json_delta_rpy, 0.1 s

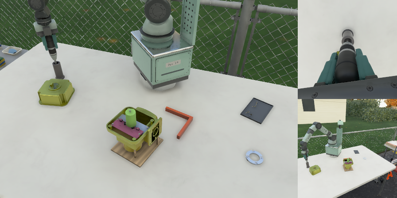R 472 -240 189, 0 0 -100, -100 0 0, 36. Camera 514 995 810, -32 -69 -65, -91 42 0

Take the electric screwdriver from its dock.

{"arm": {"position": {"x": -0.7, "y": -0.2, "z": 20.2}, "grip": 0.00}}
